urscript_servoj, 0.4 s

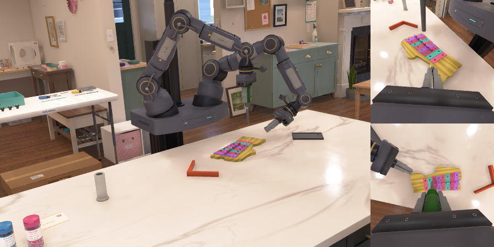R joints -49 48 -7 83 -10 63 28, 410 111 1005, 0 0 -100, 35 -94 0, 29. L joints 22 58 -9 82 26 78 27, 423 227 838, -32 -78 -54, -92 38 0, 3. Torso joints 540. Base. Camera 1759 -1111 1434, -80 52 -28, 56 83 -7
servoj([-0.8550, 0.8365, -0.1270, 1.4515, -0.1758, 1.1059, 0.4949]) # right
rq_move(187) # right
servoj([0.3886, 1.0113, -0.1618, 1.4248, 0.4625, 1.3687, 0.4730]) # left
rq_move(249) # left
set_torso([0.540])
set_base([0.000, 0.000, 0.0000])

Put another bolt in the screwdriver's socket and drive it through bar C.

servoj([-0.8862, 0.8721, -0.1145, 1.4009, -0.1632, 1.1239, 0.5292]) # right
rq_move(255) # right
servoj([0.5420, 1.1867, 0.0053, 1.4740, 0.7055, 1.5057, 0.4261]) # left
rq_move(255) # left
set_base([0.000, 0.000, 0.0001])
